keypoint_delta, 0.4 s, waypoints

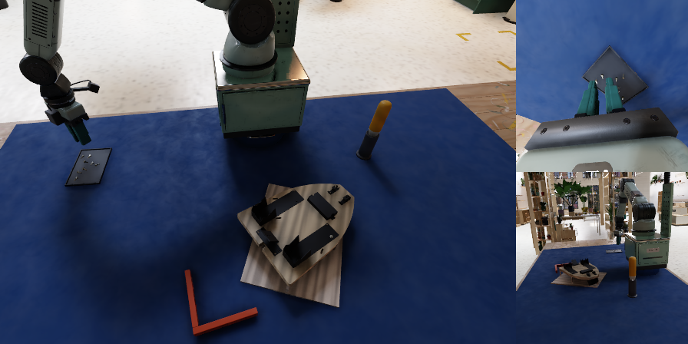R -515 558 612, -2 100 -5, 86 0 -51, 17. Camera 633, 1 75 66, 100 -2 0

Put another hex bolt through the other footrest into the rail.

R499535505499500500499500500
